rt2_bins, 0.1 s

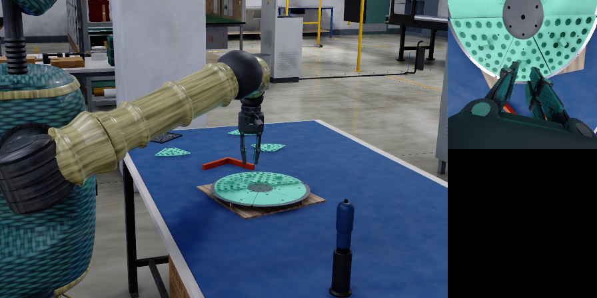R 726 384 94, -1 0 -100, -95 30 1, 24. Base. Camera 107 -1346 646, 28 92 -27, 96 -29 0

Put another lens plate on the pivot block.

0 124 123 132 128 128 128 200 128 128 128
